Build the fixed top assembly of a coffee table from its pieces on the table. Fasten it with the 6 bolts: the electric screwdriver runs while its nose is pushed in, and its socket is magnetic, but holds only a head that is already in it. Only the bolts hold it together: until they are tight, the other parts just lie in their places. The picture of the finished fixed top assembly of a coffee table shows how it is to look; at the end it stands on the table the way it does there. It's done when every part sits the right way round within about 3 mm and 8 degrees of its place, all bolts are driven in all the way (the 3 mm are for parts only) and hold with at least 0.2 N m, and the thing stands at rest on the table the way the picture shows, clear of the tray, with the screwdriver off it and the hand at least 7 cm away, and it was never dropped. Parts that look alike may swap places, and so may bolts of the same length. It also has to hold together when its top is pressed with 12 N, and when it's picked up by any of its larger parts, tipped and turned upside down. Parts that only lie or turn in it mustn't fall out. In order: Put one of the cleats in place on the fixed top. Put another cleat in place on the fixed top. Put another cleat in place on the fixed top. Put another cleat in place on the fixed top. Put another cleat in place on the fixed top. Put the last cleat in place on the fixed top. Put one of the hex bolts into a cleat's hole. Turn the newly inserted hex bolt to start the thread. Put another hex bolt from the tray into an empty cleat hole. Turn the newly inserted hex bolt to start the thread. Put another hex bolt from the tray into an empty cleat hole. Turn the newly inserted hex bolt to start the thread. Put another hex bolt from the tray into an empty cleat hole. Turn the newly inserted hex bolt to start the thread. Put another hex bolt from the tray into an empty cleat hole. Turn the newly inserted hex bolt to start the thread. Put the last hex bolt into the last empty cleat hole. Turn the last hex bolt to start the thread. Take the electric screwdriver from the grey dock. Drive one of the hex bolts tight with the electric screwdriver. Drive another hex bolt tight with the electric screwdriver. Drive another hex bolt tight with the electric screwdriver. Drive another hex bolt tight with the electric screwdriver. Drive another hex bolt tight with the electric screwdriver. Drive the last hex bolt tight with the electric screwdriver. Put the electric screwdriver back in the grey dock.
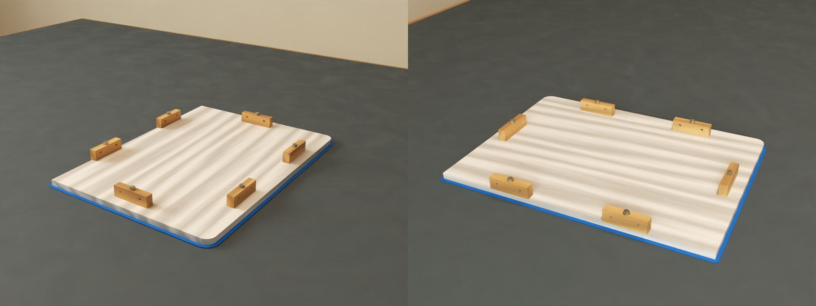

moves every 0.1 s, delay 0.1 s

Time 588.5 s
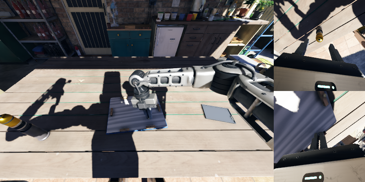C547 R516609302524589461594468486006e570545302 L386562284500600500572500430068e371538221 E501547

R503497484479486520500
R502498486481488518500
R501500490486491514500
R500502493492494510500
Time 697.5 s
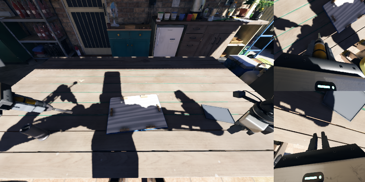C547 R600599285500600500587499549014e630529220 L417573297535588532577491437032e372536214 E501547

L544512518494498506500
L547507517492503512500e497476580
L548505515491505514500e509472592
Re500501500 L548504514490506514500e523471594
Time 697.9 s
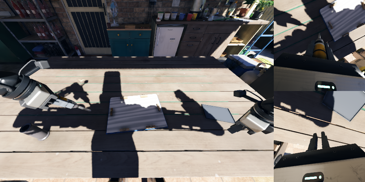C547 R600601285500600500587499549014e630529221 L438581306522595521579495439032e371528247 E501547

L547503514489506514500
L544502514489506514500
L541502513490506512500e550483563
Re500500500 L530502510493504508500
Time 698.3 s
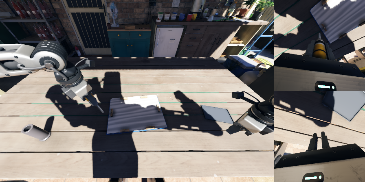C547 R600600285500600500587499549014e629531220 L457582312503600503573500432032e390518281 E501547

L517500506497502504500
L507500502499501501500
hold
hold
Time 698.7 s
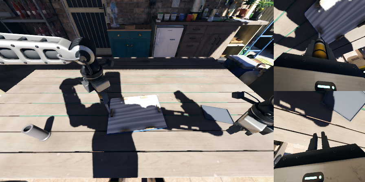C547 R600601285500600500587500549014e630531221 L462583313499600500572500431032e396517287 E501547

hold
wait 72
L501499501
L504500505
L506501508
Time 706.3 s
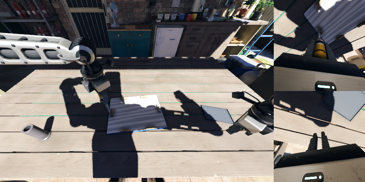C547 R600601285500600500587499549014e630531221 L462583314499600500572500431032e397517288 E501547

L504502505
L502502502
L501502500
L500502500
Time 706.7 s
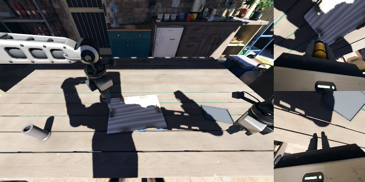C547 R600601285500600500587499549014e630531221 L464584316499600500572500431032e398517289 E501547

L500502500
L500502500
hold
hold
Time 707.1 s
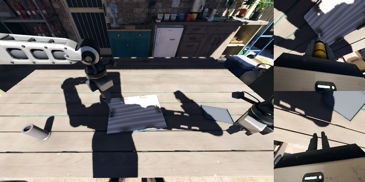C547 R600601285500600500587499549014e629531221 L464585316499600500572500431032e398517289 E501547

hold
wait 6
L499503500
L499504500
L499504500
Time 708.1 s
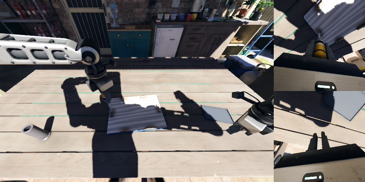C547 R600601285500600500587500549014e629531221 L464585316500600500572500431032e398518289 E501547

L499504500
L499505500
hold
hold
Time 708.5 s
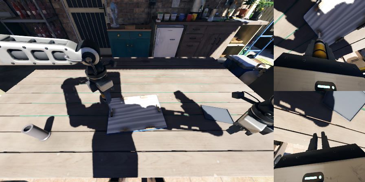C547 R600601285500600500587499549014e629531221 L464585316500600500572500431032e398518289 E501547

L500504500
L500505500
hold
L499504500
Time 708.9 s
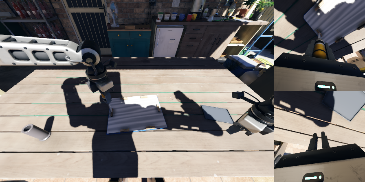C547 R600601285500600500587500549014e629531221 L464586316499600500572500431032e399518290 E501547

L499505500
hold
hold
hold
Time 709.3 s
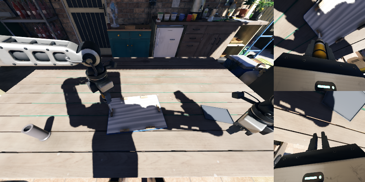C547 R600601285500600500587500549014e629531221 L464586316500600500572500431032e398518290 E501547

L499505501
hold
hold
hold
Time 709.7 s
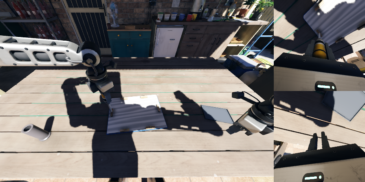C547 R600601285500600500587499549014e629531221 L464586316500600499572500431032e398518290 E501547

hold
hold
L500505500
hold
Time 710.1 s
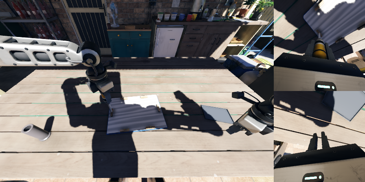C547 R600601285500600500587499549014e629531221 L464587316500600499572500431032e399518290 E501547

hold
hold
hold
L499505500
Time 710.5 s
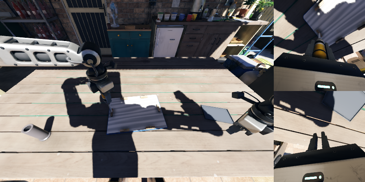C547 R600601285500600500587499549014e629531221 L464587316499600499572500431032e399518290 E501547

hold
hold
hold
L499505501
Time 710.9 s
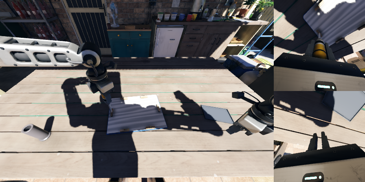C547 R600601285500600500587499549014e629531221 L464587316499600500572500431032e398519290 E501547

hold
hold
L499505500
hold
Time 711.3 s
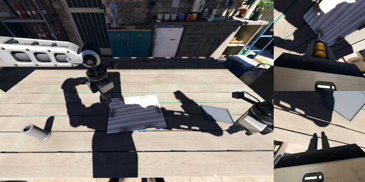C547 R600601285500600500587499549014e629531221 L464587316500600499572500431032e398519290 E501547

hold
L499505500
hold
L499506500
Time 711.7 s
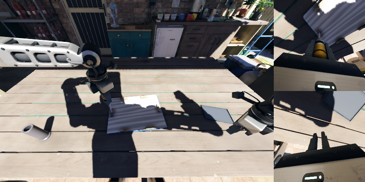C547 R600601285500600500587499549014e629531221 L464587316500600500572500431032e398519290 E501547

hold
L499505501
hold
hold
